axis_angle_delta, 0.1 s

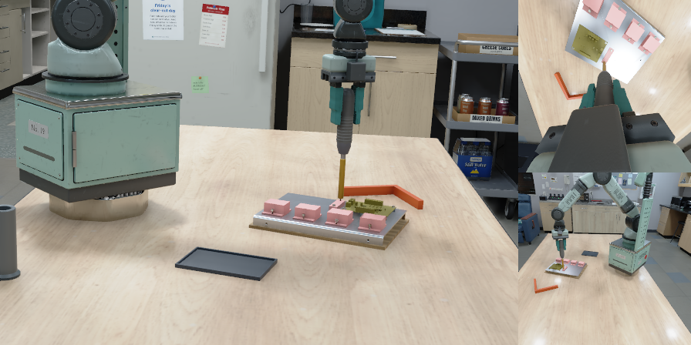R 315 366 203, 0 1 -100, -40 -92 -1, 31. Camera 1439 -890 502, -71 66 -24, 67 74 4

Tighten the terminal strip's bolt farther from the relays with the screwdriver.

position: 0.0 -0.1 -0.3; rotation: -0.90 -0.36 -0.26 0.2; gripper: 0.0
